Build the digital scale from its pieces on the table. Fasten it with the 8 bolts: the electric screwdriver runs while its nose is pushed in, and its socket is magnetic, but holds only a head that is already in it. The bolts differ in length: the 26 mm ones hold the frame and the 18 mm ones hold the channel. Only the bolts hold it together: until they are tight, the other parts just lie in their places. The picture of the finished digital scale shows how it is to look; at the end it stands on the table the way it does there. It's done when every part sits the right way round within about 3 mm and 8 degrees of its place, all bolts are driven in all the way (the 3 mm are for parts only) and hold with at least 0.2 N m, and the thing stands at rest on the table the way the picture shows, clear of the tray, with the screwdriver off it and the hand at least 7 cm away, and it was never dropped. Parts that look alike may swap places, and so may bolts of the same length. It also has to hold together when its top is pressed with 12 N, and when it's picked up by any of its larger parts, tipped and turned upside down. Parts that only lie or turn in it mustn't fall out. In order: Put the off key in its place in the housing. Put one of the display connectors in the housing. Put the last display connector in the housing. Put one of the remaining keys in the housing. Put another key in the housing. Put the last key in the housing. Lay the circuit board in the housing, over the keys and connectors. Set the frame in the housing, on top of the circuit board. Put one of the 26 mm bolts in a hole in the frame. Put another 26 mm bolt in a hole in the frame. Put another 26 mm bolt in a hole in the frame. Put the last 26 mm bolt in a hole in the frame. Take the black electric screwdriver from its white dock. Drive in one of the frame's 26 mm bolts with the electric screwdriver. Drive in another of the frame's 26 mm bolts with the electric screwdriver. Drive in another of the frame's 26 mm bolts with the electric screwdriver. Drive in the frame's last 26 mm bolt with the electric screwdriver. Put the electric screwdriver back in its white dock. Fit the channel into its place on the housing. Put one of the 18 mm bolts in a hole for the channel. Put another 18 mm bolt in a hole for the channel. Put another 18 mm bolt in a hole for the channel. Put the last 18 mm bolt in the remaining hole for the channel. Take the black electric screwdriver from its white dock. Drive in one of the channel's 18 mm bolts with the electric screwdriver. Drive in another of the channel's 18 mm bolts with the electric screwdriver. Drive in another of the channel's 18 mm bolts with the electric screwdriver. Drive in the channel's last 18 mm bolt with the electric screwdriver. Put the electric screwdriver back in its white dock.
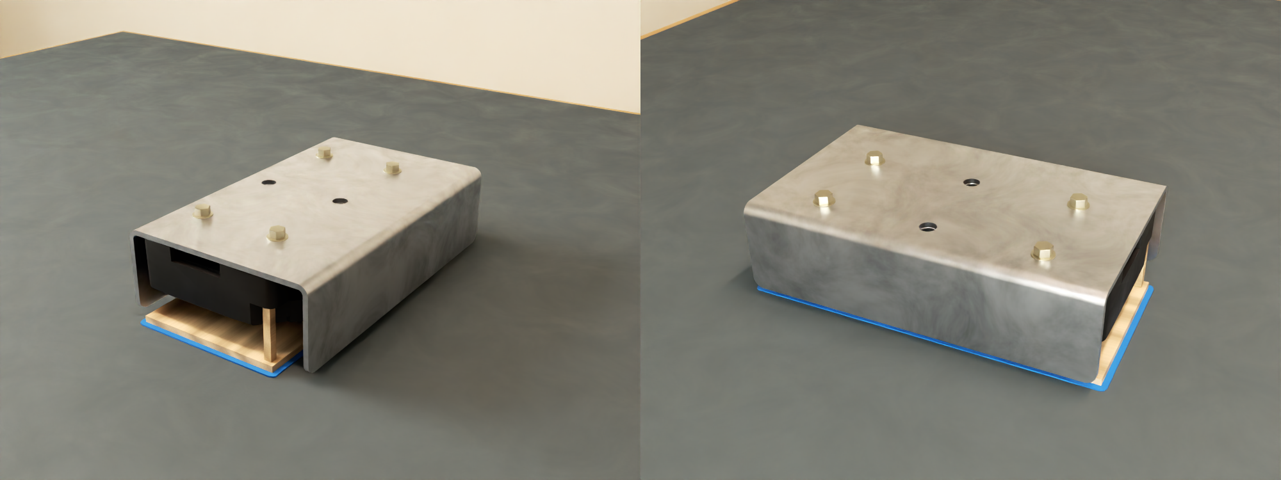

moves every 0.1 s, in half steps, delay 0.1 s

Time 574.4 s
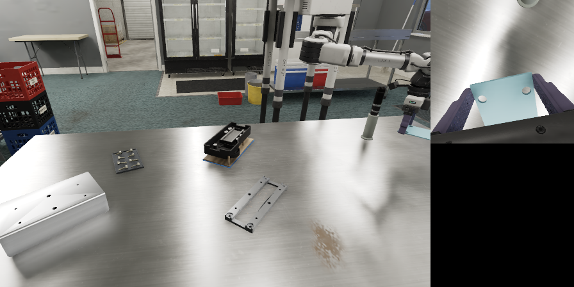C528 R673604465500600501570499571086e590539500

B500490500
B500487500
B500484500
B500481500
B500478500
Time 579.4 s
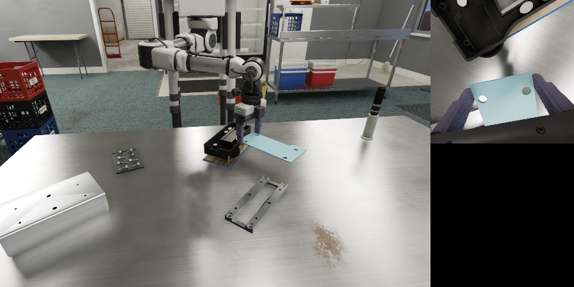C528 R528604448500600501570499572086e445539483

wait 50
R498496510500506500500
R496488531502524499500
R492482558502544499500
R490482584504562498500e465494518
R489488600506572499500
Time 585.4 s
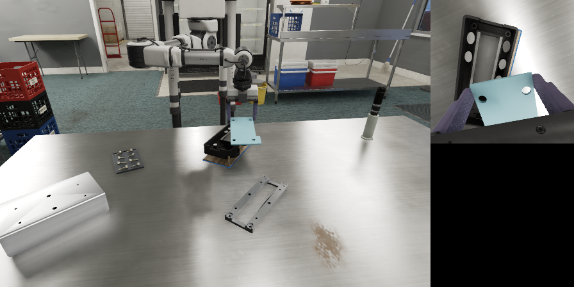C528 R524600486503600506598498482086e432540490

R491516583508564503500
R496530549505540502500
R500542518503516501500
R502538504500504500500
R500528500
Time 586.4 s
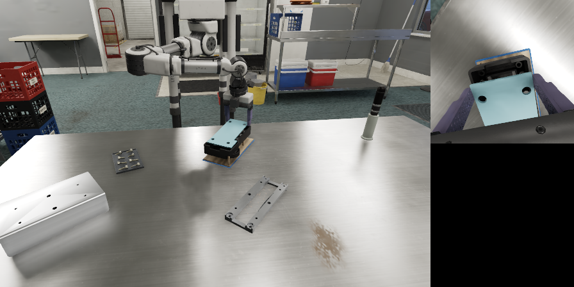C528 R523610498504600509588500453086e430546492

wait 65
R499500498
R499500498498500501500
R498500496
R499500498498500501500
hold
R500502500
hold
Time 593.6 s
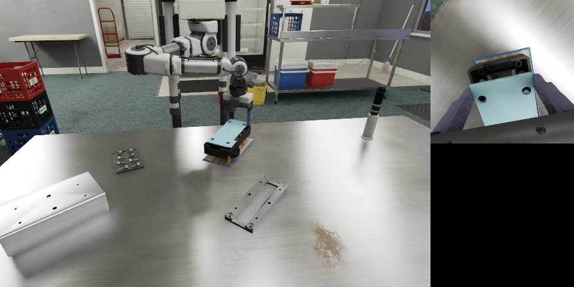C528 R523611497504600508588500452086e430546492

hold
R500502500
hold
R502502499
R502504499
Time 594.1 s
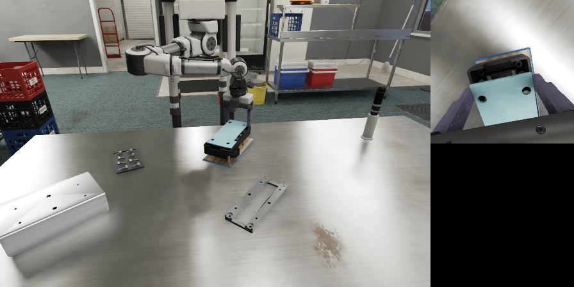C528 R523611497504600508588500452086e431547492

R500508500
R500510500
R500510500
R499508498
R497506499
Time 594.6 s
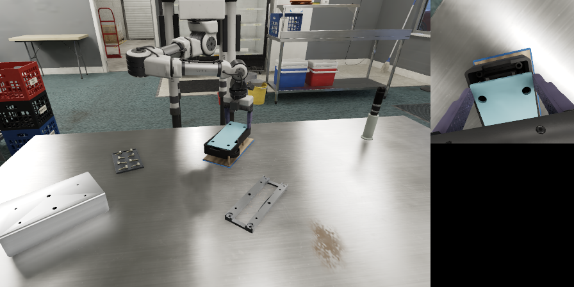C528 R523614497504600508588500453086e431548492

hold
R500502500
hold
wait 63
R499498503
hold
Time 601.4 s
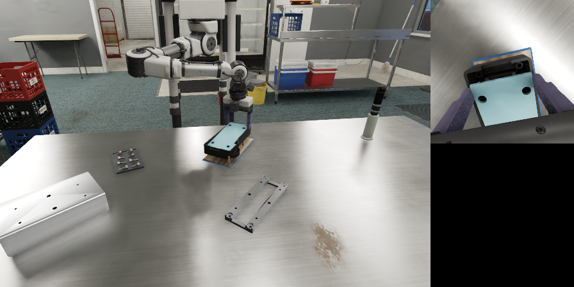C528 R523614497504600508588500452086e431548492

hold
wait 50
R500500500500500500514
R500500500500500500510
hold
hold
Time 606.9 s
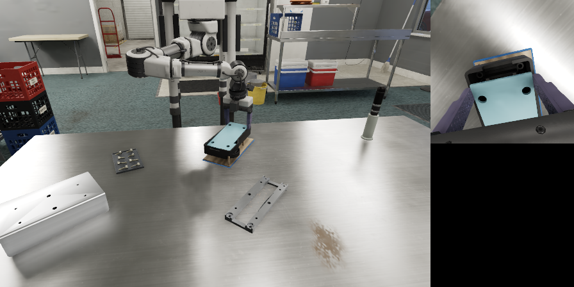C528 R523614498504600508588500452099e430548492

hold
hold
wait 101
R501486493
R502464483
R502452456498502501500
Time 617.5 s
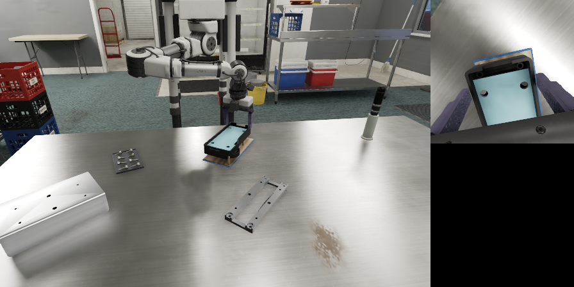C528 R523612497504600508588500453096e431547492

R503456428498502501506e507470492
R507466404498504501500
R511474391498504501500
R511480386496504502500e530484480
R509488387496504502500
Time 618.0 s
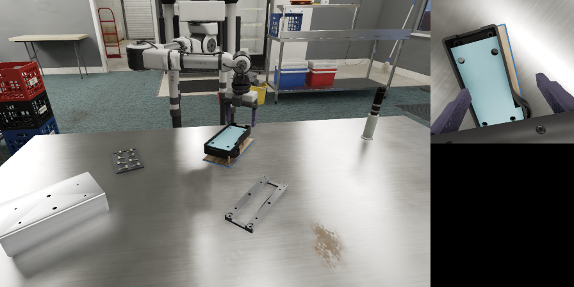C528 R525603475504600507587500450102e435541488

R507494388496504502500
R507500388496504502500e540498477
R509500387496504502500
R509502387496506502500
R510508389496506502500e554502474
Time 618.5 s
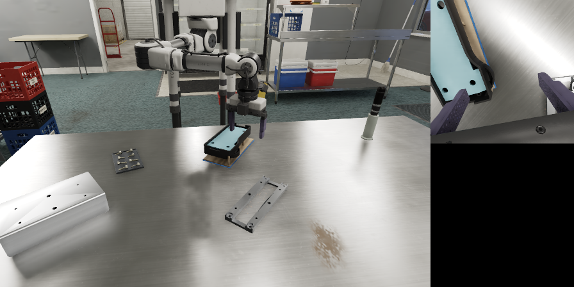C528 R527601446502600505585501447102e446540482

R511508386
R512514388496504502500
R512524388494504501500e573508476
R510540393494504501500
R510552398495504503500
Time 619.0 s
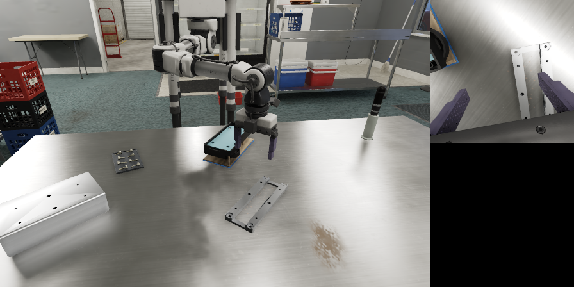C528 R530605417501600502582500443102e464543476

R508564410496504502500
R508572424496504502500
R501568445496504502500
R500556469
R497536486
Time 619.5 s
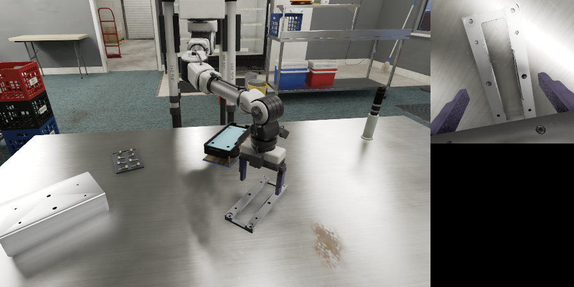C528 R531620398500600501580500440102e485551474

hold
hold
hold
hold
hold
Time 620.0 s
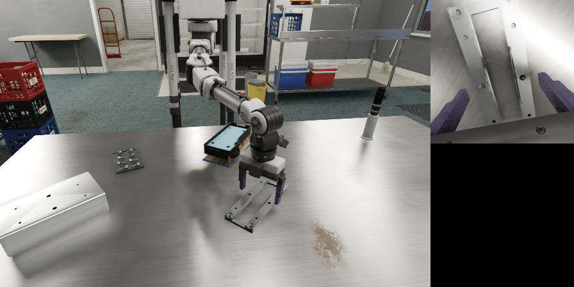C528 R531623397500600500580500440102e486552474

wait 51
R500508500
R500516500
R500520500
R501516502
R501512502
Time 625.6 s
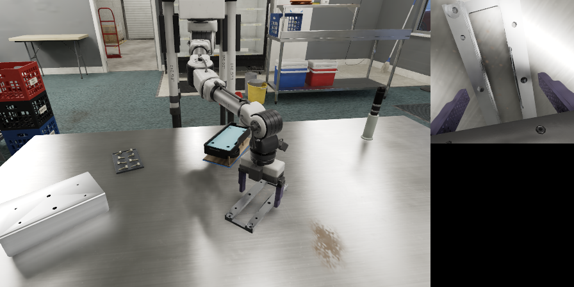C528 R531627397500600500580500440102e487554474

R501508502500500500460
R500506500500500500460
R500502500500500500460
hold
hold
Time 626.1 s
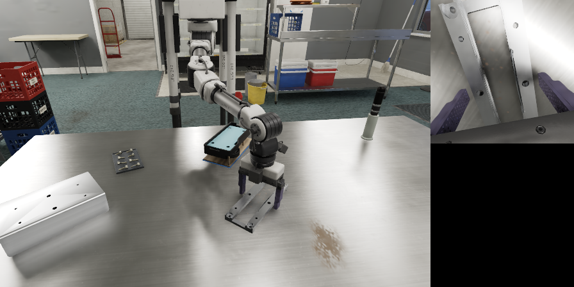C528 R531628397500600500580500440088e487555474

R500500500500500500460
R500500500500500500490
R500500500500500500490
R500500500500500500490
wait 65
R500496500
R499478503500494500500e482482496
R498454510498484501500
R494434523498462501500
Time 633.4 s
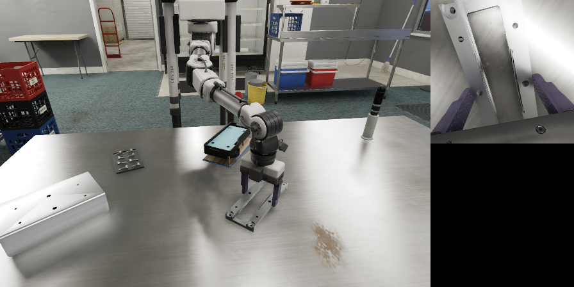C528 R531624398499600500583500445086e483552474

R493424535500440500500
R490426541500428500500
R489430544500424500500e440460506
R486436548501422502500
R487444554501422502500
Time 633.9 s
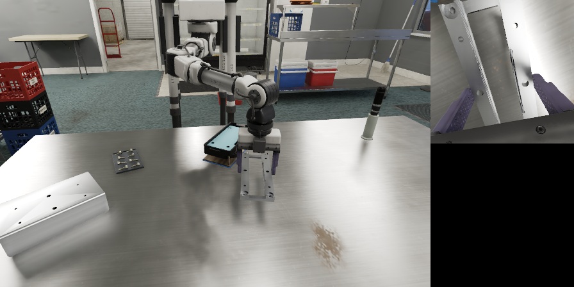C528 R528606408500600498600500503086e467542475

R488456560501422502500e444478513
R488462563501422502500
R485468566501422502500e446480517
R484476569503422501500
R485484571503422501500e448488520
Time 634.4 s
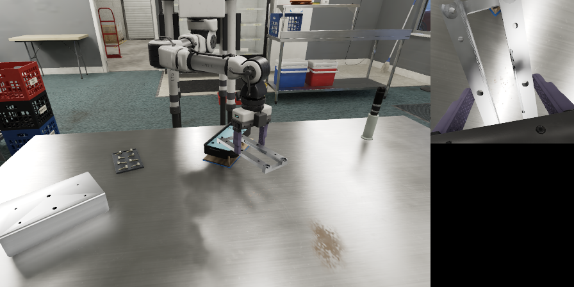C528 R525597425499600498574502568086e452537479

R484492574501422502500
R483494576501422502500
R481496580501422502500e450496526
R482498582501422502500
R482498582501422502500
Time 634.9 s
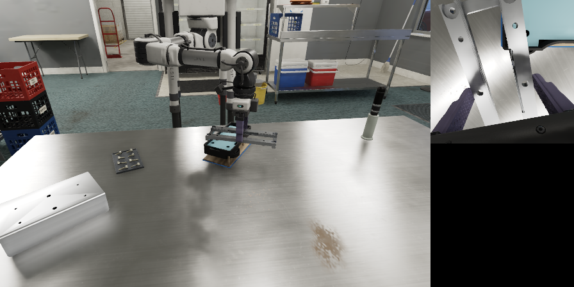C528 R520596445499600497512503599086e439536486

R483500581501422502500e459498526
R484500578501422502500
R484506578501422502500
R484514578502422504500
R483522576502424504500e472504524
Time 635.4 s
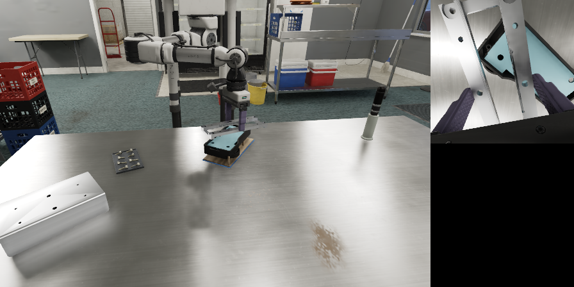C528 R516598465499600497444502583086e430537492

R483526572502426504500
R487530558501440502500
R491536543503458501500
R493530522502478499500
R497526511500490500500
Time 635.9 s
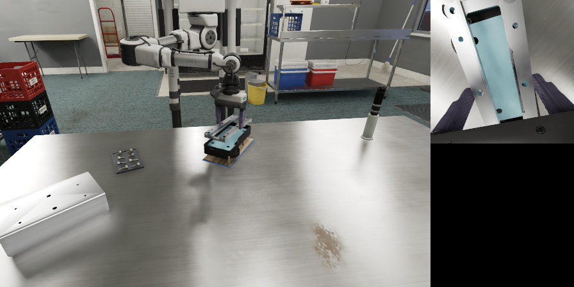C528 R513607478499600498413500549086e425539497

R500518504
R501512502
hold
hold
hold
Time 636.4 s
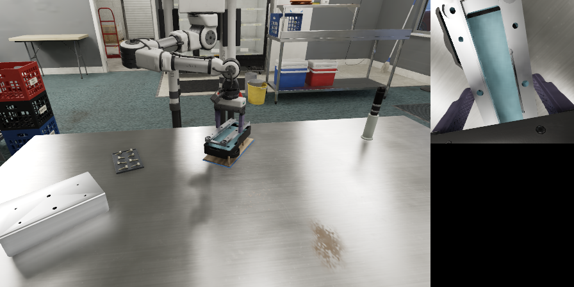C528 R513610479499600497412500548086e425541497

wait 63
R500500500
R502502499501500502500
hold
hold
hold
hold
R498500501
hold
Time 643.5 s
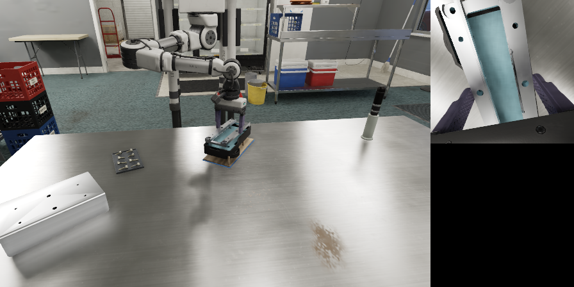C528 R513610479498600498412499548086e426541496

R501500502
R503500501
R500504500
R500506500
hold
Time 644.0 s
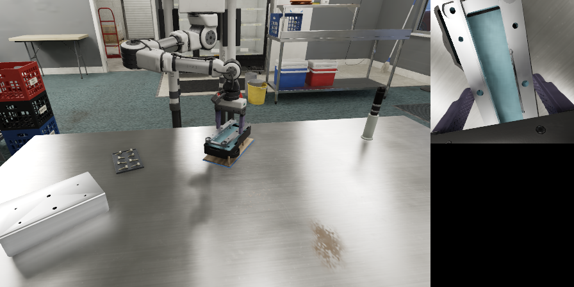C528 R513611479498600498412499548086e426542496

hold
R500498500
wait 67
R498500501
hold
R500500500
R500500500
hold
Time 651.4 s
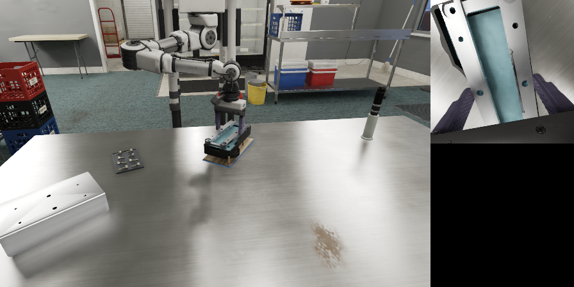C528 R513612479498600498412499548086e426542496

R499500498
R500502500
hold
R501502502
R500504500
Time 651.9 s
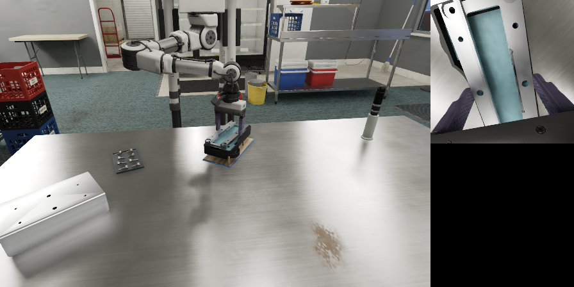C528 R513613479498600497412499548086e426542496

R500506500
R500508500
R500508500
R500498500
hold
hold
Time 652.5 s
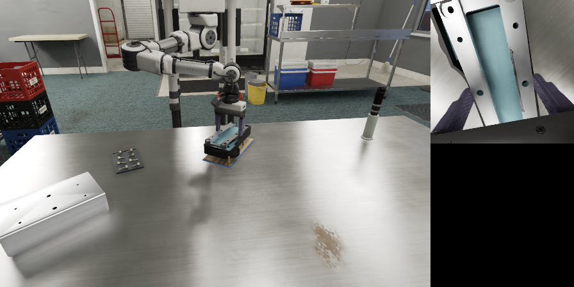C528 R513613479498600498412499548086e426543496

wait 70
R500500500
R500502500
hold
R503500501
hold
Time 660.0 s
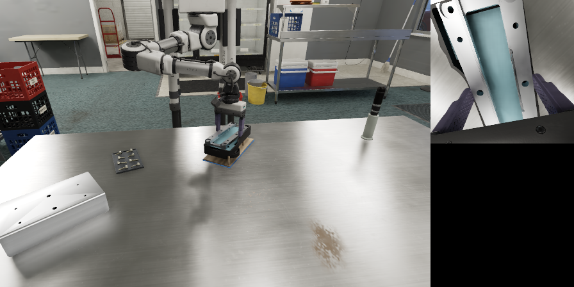C528 R513613479498600497412499548086e426543496

R502500499
hold
hold
R497498499
hold
R498498501
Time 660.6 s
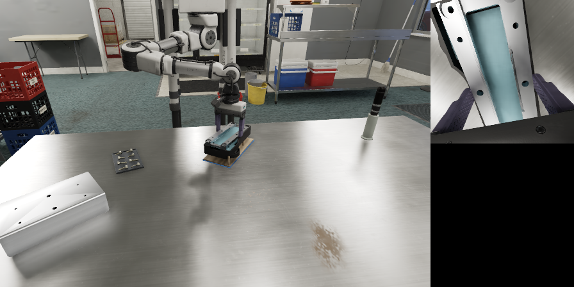C528 R513614479498600498412500548086e426543496

R499498503
R500498504
hold
R501500502
R503500501
hold
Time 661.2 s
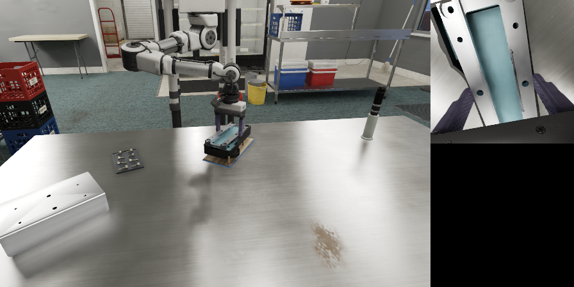C528 R513614479498600498412500548086e426543496

R500498500
R498500501
R498504501
R498506501
R500506500
R498504501
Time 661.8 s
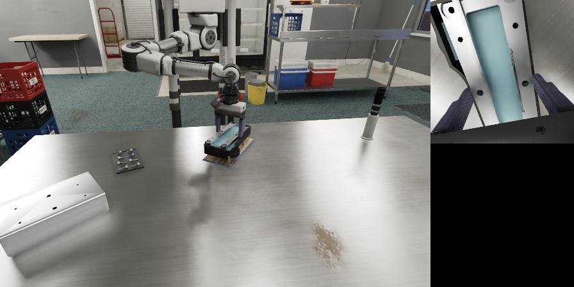C528 R513615479499600498412500548086e425544497

R498506501
hold
hold
R500498500
hold
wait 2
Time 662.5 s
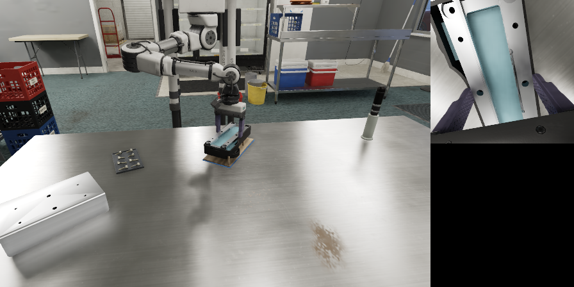C528 R513615479498600498412500548086e426544496

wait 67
R498500501500500500514
R498500501500500500510
hold
hold
hold
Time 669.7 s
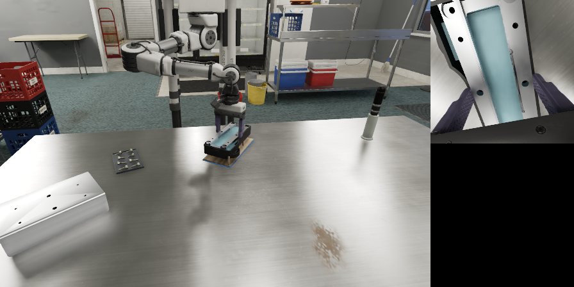C528 R512614479499600498412500548095e425544497

hold
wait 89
R499498498
R492480497499502503500
R478460496499506507500
R452452489498516514500
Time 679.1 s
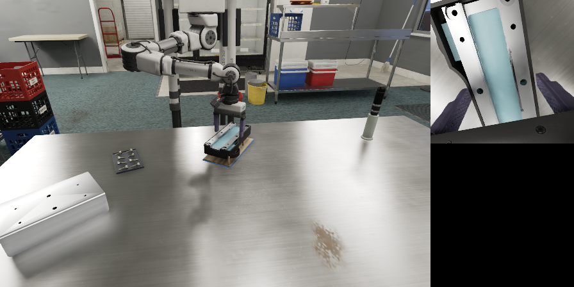C528 R511612479497600498413499548096e425541497

R425458481495526521512
R404468476493532526500
R394478474492534529500e474452527
R390486471491536530500
R390490471490534528500
